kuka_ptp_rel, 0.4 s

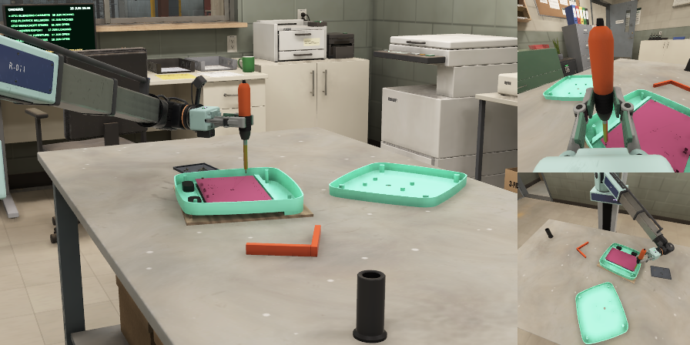R joints -47 74 207 207 -89 -98 -74, 762 434 167, 63 -78 0, -78 -63 0, 30. Torso joints 675. Base. Camera 56 -1239 473, 40 89 -23, 91 -41 -1

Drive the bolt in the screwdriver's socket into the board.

PTP_REL {A1 -0.01, A2 -0.43, A3 0.7, A4 0.7, A5 0.07, A6 0.00, A7 0.44}
GRIP(1.0)
